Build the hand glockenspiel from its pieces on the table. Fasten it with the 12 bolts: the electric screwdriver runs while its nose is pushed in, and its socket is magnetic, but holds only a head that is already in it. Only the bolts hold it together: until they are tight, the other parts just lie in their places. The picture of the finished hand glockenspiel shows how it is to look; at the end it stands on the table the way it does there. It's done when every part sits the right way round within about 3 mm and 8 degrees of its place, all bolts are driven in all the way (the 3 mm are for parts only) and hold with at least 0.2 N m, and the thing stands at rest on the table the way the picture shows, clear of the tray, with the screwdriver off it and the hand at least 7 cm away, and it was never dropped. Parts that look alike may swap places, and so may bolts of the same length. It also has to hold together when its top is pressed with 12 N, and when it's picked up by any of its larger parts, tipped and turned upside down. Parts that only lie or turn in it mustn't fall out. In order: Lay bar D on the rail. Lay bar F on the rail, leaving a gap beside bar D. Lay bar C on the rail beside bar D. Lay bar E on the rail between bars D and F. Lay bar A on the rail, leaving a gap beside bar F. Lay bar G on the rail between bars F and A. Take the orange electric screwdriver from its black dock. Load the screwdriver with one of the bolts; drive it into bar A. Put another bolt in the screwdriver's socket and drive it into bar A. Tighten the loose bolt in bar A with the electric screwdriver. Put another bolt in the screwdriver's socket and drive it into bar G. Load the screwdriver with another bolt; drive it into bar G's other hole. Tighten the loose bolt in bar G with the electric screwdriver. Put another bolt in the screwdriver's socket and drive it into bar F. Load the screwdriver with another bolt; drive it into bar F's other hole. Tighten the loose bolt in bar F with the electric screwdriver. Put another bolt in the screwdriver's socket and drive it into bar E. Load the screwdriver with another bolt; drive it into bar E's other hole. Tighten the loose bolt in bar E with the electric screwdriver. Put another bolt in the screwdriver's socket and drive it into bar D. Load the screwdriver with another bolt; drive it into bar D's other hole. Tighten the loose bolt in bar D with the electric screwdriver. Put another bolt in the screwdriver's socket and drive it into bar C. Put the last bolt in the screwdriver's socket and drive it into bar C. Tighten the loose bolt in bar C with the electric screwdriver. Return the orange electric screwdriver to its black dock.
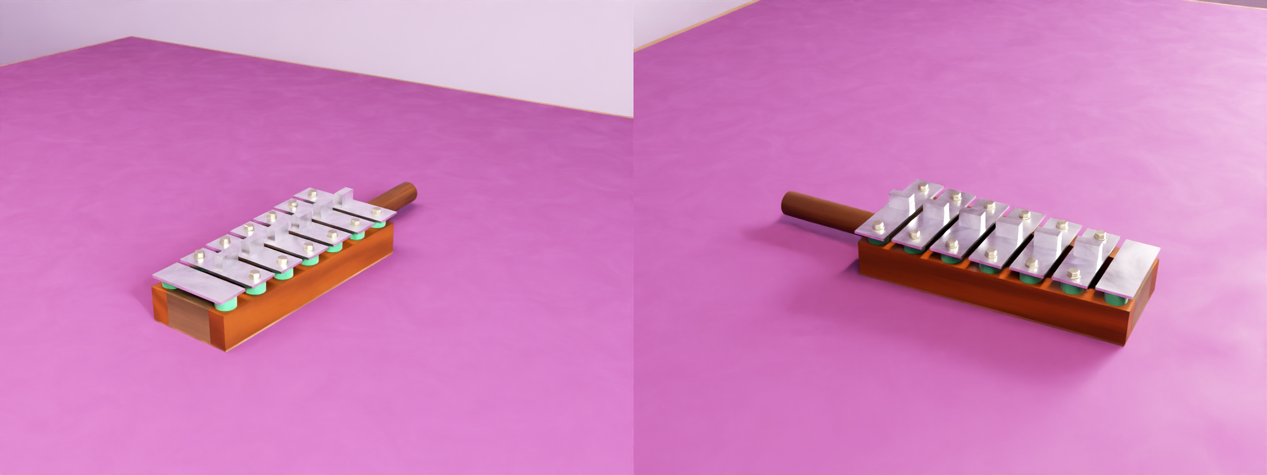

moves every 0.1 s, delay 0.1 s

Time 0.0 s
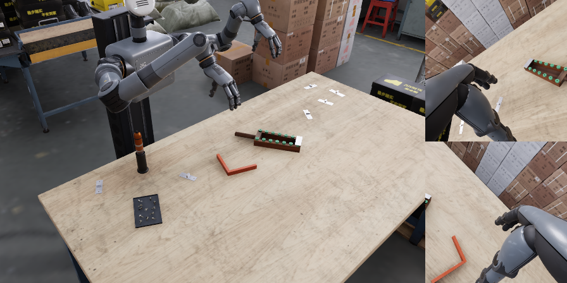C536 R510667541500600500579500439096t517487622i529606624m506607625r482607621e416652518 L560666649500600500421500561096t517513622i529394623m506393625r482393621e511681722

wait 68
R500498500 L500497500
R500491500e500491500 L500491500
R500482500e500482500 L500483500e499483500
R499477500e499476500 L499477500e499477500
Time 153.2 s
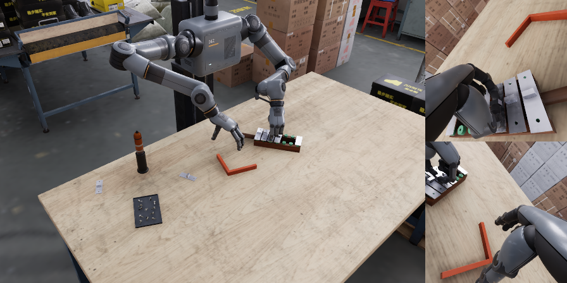C536 R514716542500600500594500466096t517487622i529606623m506607625r482607621e411642580 L567740583500600500501500600000t518465607i525445609m506456568r487459561e596704692

L500501500500506500500
L500500500500505500500
hold
hold
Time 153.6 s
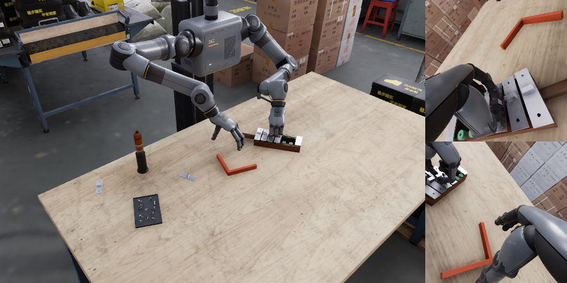C536 R514716542500600500594500466096t517487622i529606623m506607625r482607621e411642580 L567740583500600500508500600000t518465607i525445609m506456569r487459561e597703692

hold
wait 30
L500499500
L500498500500498500500
L500499500500495500500
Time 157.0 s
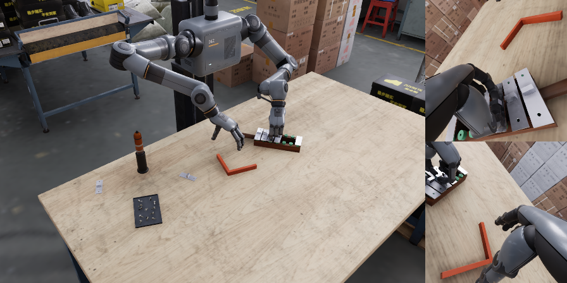C536 R514716542500600500594500466096t517487622i529606623m506607625r482607621e411642580 L567740583500600500507500600000t518465607i525445609m506456569r487459561e597703692

L500500501500494500500
L500500501500494500500
L500500500500496500500
L500501500
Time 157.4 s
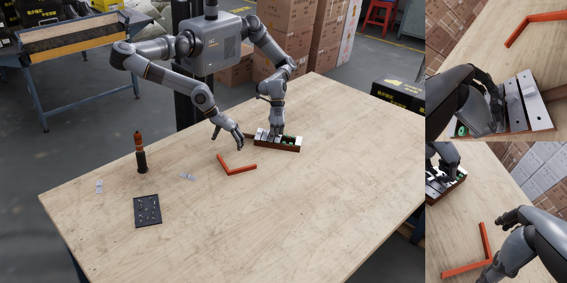C536 R514716542500600500594500466096t517487622i529606623m506607625r482607621e411642580 L567740583500600500499500600000t518465607i525445609m506456569r487459561e595704692

L500502500
L500502500
hold
hold
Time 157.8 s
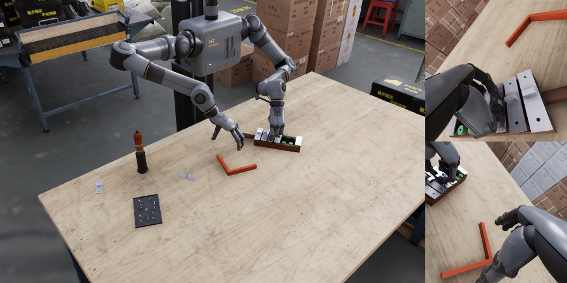C536 R514716542500600500594500466096t517487622i529606623m506607625r482607621e411642580 L567740583500600500499500600000t517466607i525445609m506456569r487459561e595704692

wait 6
Lt500499500i500501500
Lt500501500i500499500
hold
Lt500502500i500498500
L500498500t500503500i500497500
L500492500t500504500i500496500
L501487500t500502500i500495500m500500501r500500501
L503484501m500500503r500501503
